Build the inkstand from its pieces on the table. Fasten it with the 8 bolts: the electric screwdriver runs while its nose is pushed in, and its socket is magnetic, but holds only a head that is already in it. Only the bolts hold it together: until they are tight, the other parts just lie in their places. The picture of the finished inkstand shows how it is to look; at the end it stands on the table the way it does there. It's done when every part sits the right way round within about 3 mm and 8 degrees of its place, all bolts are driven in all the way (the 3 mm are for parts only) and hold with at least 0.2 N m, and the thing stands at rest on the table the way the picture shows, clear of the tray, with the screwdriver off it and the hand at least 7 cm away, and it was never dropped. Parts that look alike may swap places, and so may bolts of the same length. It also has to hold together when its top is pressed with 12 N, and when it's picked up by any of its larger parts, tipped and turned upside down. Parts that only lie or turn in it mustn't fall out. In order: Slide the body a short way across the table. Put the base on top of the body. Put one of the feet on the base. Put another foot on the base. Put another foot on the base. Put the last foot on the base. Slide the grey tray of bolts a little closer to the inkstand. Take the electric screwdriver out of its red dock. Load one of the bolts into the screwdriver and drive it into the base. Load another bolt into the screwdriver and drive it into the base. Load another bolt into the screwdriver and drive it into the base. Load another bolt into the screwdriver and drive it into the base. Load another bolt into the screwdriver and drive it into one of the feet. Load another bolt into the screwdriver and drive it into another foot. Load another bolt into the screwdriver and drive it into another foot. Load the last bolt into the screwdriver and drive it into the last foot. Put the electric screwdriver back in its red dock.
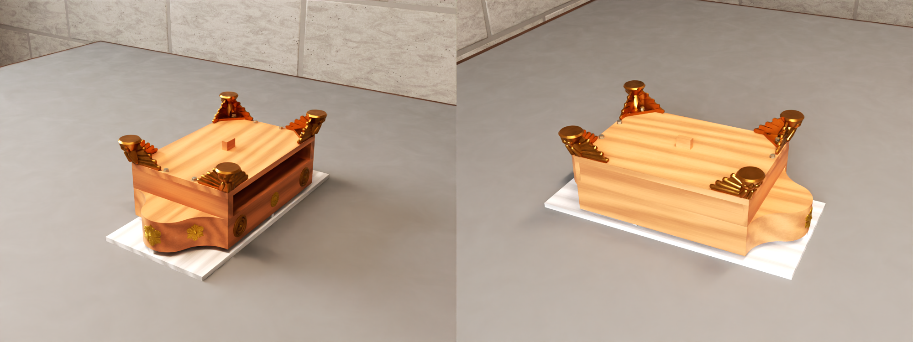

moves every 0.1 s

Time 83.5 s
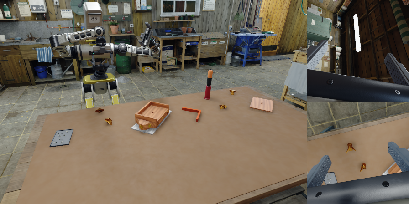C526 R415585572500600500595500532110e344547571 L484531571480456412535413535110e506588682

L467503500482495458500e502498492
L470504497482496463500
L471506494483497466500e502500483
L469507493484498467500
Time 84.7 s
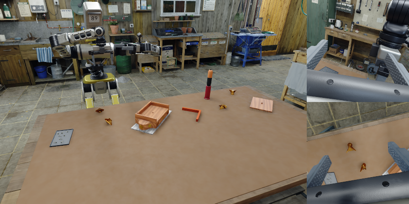C526 R415584572500600500595500531110e344546570 L442555565417492445444506583110e507579663

L487539497490506465500e498481489
L493540499491507466500e498482491
L496538503493509467500e497479492
L498538507495511467500
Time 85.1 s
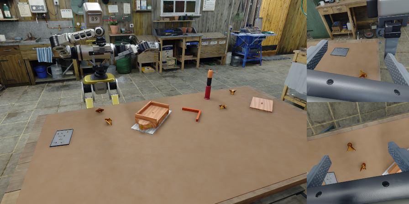C526 R415584573500600500595500532110e344547571 L439570565415524453463538585110e506571659

L498536513496514467500e496480492
L499533518499516467500e495476492
L501531523501517468500e494476493
L507529523503516469500
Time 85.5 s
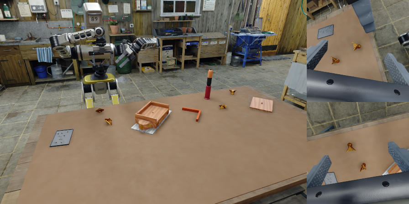C526 R414585573500600500595500532110e344547571 L440587573430566472510548587110e504562656

L513524523504515471500e493478494
L518519521505513472500
L522514519505511474500e492479497
L524511517505510476500
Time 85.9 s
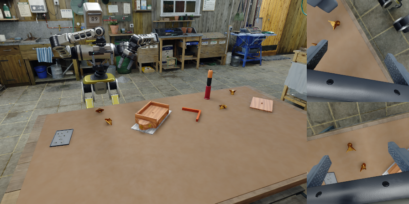C526 R414585572500600500595500531110e344547571 L449594582459590488543531585110e501553654

L524506515504508478500e493483499
L523503513504506480500
L522501511504505482500e494486500
L520499510504504485500
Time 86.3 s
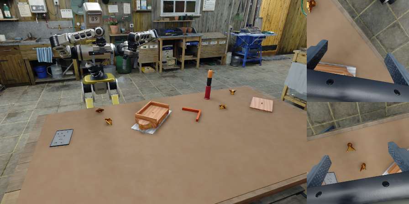C526 R415585573500600500595500532110e344547571 L458595587485599496557512581110e498547654

L517497508503502487500
L514497506502502490500e495491501
L510498505502501492500
L507498503502501495500
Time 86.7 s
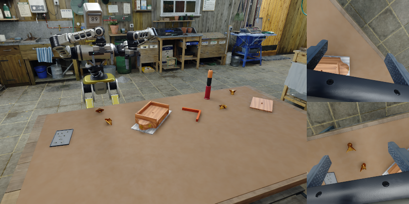C526 R414585572500600500595500532110e344547571 L464594590498600499559502580110e496543655

L504499502
L501500500500500499500
hold
hold
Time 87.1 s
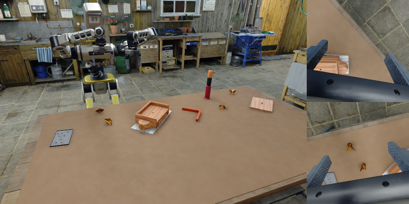C526 R414585573500600500595500532110e344547571 L465594590501600500560500580110e496543655

L500500500
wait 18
B501500500
B510500500
B525500500
B541500500
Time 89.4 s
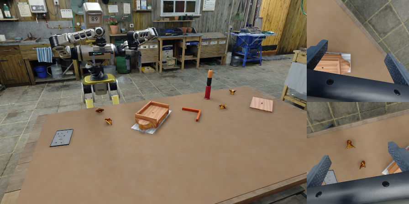C526 R417584567500600499595500532110e346547566 L467594584501600499560500580110e498543650

B551500500
B554500500
B551500500
B542500500
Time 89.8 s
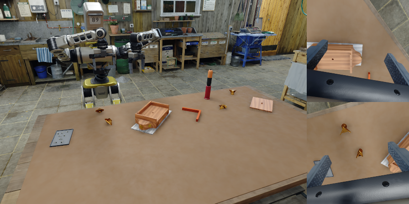C526 R424585544500600500595500532110e353547545 L474594562501600500560500580110e505543629

B528500500
hold
hold
hold
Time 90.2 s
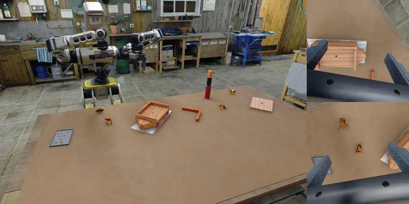C526 R425584541500600500595500532110e355547538 L475594558501600500560500580110e507543622

hold
hold
hold
hold
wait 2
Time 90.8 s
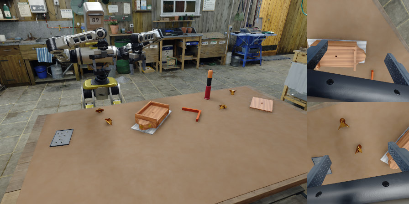C526 R425585540500600500595500532110e355547539 L475594558501600500560500580110e507543623

hold
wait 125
L502502499500500500496
L506506498500499500500
L511513494500498500490
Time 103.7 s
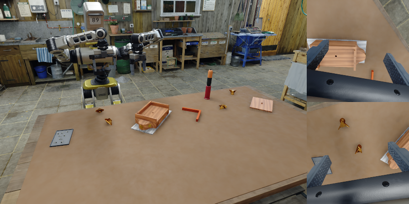C526 R425585540500600500595500532110e355547539 L476595558501600500560500580106e507544622

L517521490500497500500
L523529486500496500485
L530533484500496500500
L532535483500495500487
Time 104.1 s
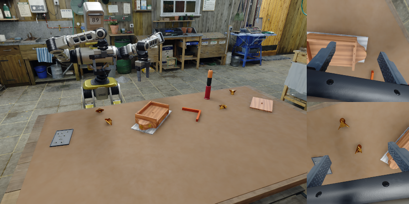C526 R425585540500600500595500532110e355547539 L486606552500600500555500583081e509549620

L531536483500495500500
L531536483499495500490
L531535484499495499500
L529532485500496499497
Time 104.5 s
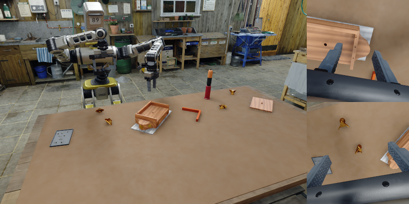C526 R425585540500600500595500532110e355547539 L499622545500600500548500587058e510556615

L525529486500496500500
L520524489499497500500
L514516492499498500500
L508508495
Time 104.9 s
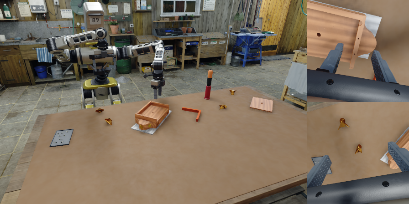C526 R425585540500600500595500532110e355547539 L508632540500600500544500590055e510561610

L503503498
hold
hold
hold
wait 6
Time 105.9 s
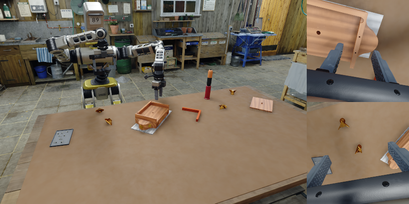C526 R425585540500600500595500532110e355547539 L509633540500600500544500590055e510562610

hold
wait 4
L501501500500500500497
L501503500
L501506500500500500491
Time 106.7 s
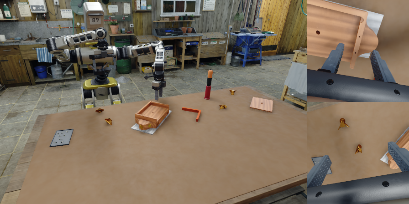C526 R425585540500600500595500532110e355547539 L509634540500600500544500590043e510562610

L501509500
L502512500500500499491
L501514499
L500515499500500500496
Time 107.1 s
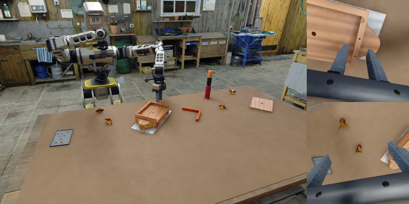C526 R425585540500600500595500532110e355547539 L510639539501600500544500590030e510564609

L500516500
L501515500
L501513499
L501510499
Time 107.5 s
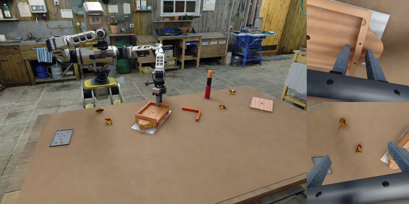C526 R425585540500600500595500532110e355547539 L510645539500600500544500590030e510567608

L500507500
L500504501
L500502500
hold
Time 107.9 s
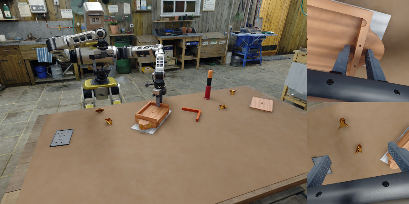C526 R425585540500600500595500532110e355547539 L510647539501600500544500590030e510568607

hold
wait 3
L500500500500500500470
hold
hold
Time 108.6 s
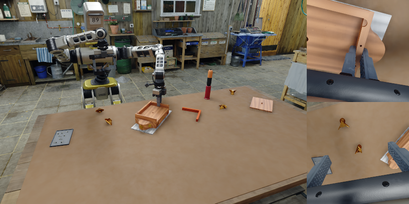C526 R425585540500600500595500532110e355547539 L510647539500600500544500590011e510568607

hold
hold
L500500500500500500500
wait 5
L500500501
L499500502
L499500504
L499499508
L498499512
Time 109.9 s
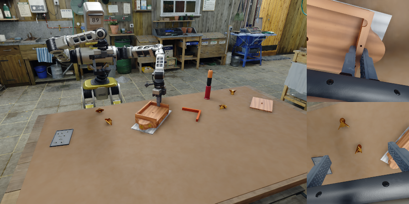C526 R425585540500600500595500532110e355547539 L510647540501600500544500590011e510568608

L499499517
L500499521e509505521
L500499525
L498500527
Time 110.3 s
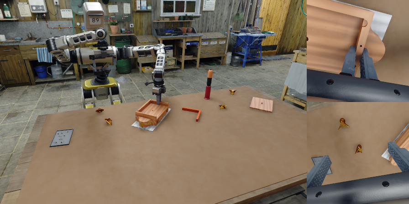C526 R425585540500600500595500531110e355547539 L510647548501600499543500590010e514569616

L497499528
L497499529
L498499528
L499498528
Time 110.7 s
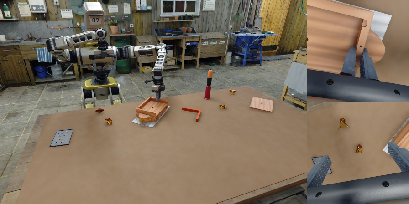C526 R425585540500600500595500532110e355547539 L509647557501600500543500590010e516570627

L498498528
L498498527e503510528
L498499525
L499499523
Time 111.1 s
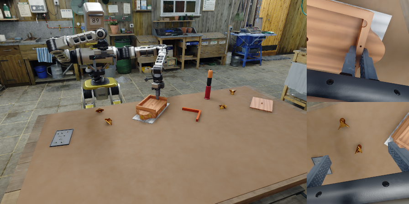C526 R425585540500600500595500531110e355548539 L508647569501600499543500590011e518573638

L499499519
L498499515
L498499511
L499499507
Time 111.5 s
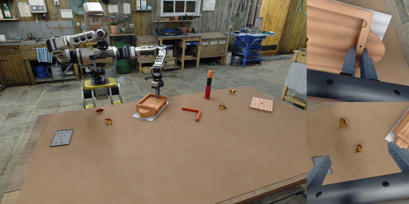C526 R425585540500600500595500532110e355547539 L508647575501600499543500590011e518575645

hold
hold
hold
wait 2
L500499501501501500514
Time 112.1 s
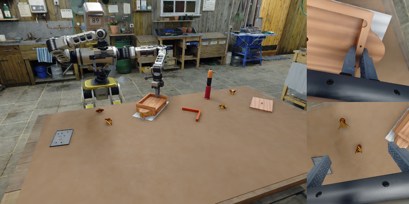C526 R425585540500600500595500532110e355547539 L508647575501600500543500590011e517575645

hold
L500499501500501501507
hold
L500500500500500500500
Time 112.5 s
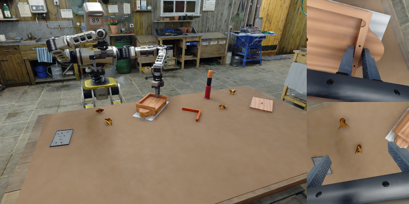C526 R425585540500600500595500532110e355547539 L508647576500600500544500590018e517575646

hold
L500500500500500500511
L500498500
L500494500500500500512
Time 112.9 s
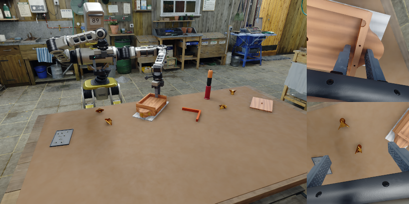C526 R425585540500600500595500532110e355547539 L508646576500600500544500590041e517575646

L500486500
L500479500500500500510
L499475500
L499477500500500500504
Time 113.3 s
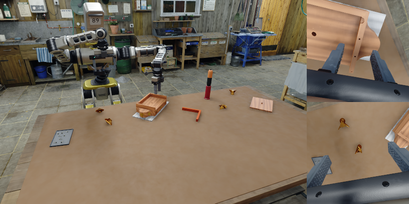C526 R425585540500600500595500532110e355547539 L508637576501600499544500590055e517574647

L500483500
L500490500
L500495500
hold
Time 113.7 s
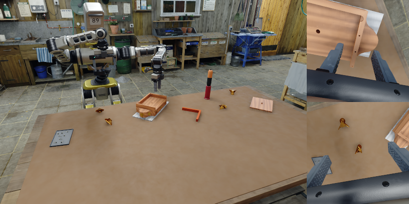C526 R425585540500600500595500532110e355547539 L508633576501600499544500590055e517574647

L500500500
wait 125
L500497502
L500493505
L500487510
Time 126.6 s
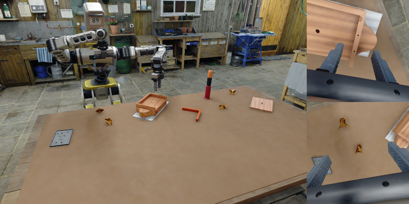C526 R425585540500600500595500532110e355547539 L508632577501600500544500590055e517574649

L500481514
L500478517
L499477519
L499481516501500500500
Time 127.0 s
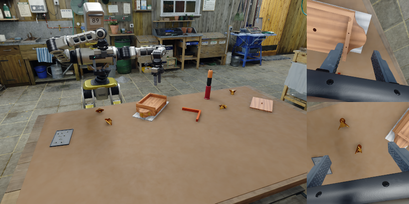C526 R425585540500600500595500532110e355547539 L508623584501600499544500590055e516576655

L500487512
L501492507
hold
hold
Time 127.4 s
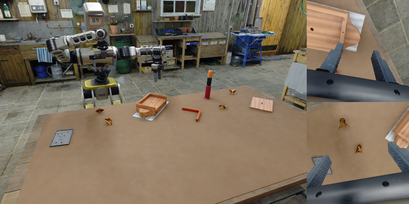C526 R425585540500600500595500532110e355547539 L508619587501600500544500590055e516577658

hold
hold
hold
B498500502
R502500501500499500500 L501500503 B493500509
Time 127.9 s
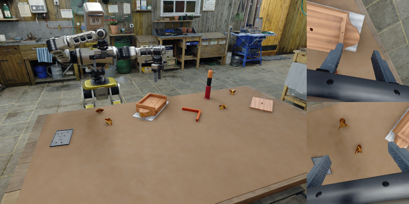C526 R425585541500600500595500532110e355547539 L508619588501600500543500590055e515577658

R507500504500498500500 L503500510500498500500 B486500521
R513499507500496500500 L506500517500496500500 B477499533
R516499509500495500500 L507500521499495500500 B469499543
R515500510499495500500 L506499522499495500500 B462498552
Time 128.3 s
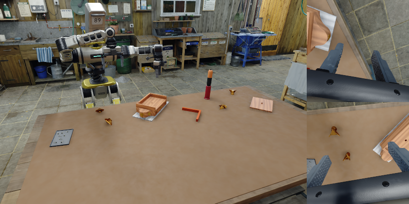C526 R437585559500600500588500547110e365548547 L510619619501600500528500596055e507581683

R514500510499496500500 L505499521500496500500 B457498561
R512500509500496500500 L503500519500496500500 B453497568
R510499509500496499500 L502500518500496500500 B449497573
R508500508500497499500 L500500514501497500500 B446496576
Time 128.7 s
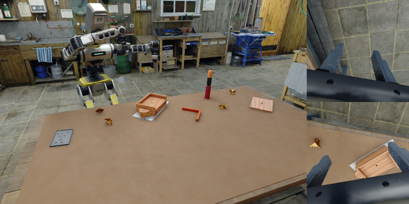C526 R447585595500600500572500569110e380548567 L502619672500600500501500600055e482585731

R505499506500498500500 L499499510501498500500 B445496578
R503500504 L499500506 B445496578
L500500503 B446496577
R499500499 L500500500 B449496573
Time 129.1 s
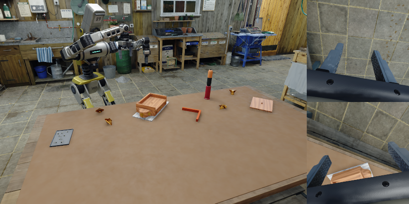C526 R445585633500600500553500585110e387548591 L479619722500600500477500597055e445586773

R498500496500501499500 L501499495 B453497568
R497500492 L502500490500502500500 B458497561
R496500490500502500500 L504500488500503500500 B463498552
R495500487500504500500 L506500485500503500500 B470499543
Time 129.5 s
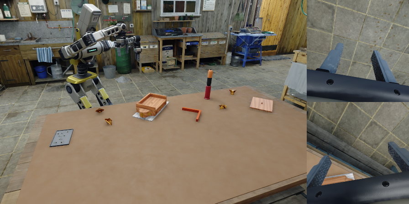C526 R436584656501600500540500592110e386548606 L457619749501600500463500593055e413585798

R495501486500505500500 L508500482500504500500 B477500533
R496501484501504501500 L509501481500504500500 B485500521
R495501482501505501500 L510500479500505500500 B493500510
R495500483500505500500 L510500479500505500500 B503500506
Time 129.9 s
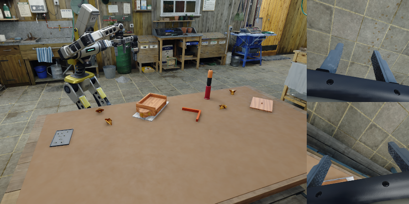C526 R431584657500600500542500591110e383548607 L453619749501600500464500593055e406580803

R497501489 L506500487 B512500512
R501501499500500500500 L501501500500500500500 B522500523
R503500509500497501500 L495501511500497500500 B531501535
R505500514500496501500e505496512 L492500516500496500500 B540502545
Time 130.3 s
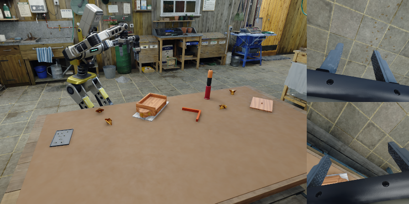C526 R443584661500600500533500594110e396548605 L457619755501600500456500590055e407580803

R505501515500496500500 L490500517500496500500 B548503554
R504501514500496500500 L490500515500496500500e485512504 B555503561
R503501511500496500500 L490501512500496501500 B561503567
R501500510500496500500 L491501509500497501500 B565504571
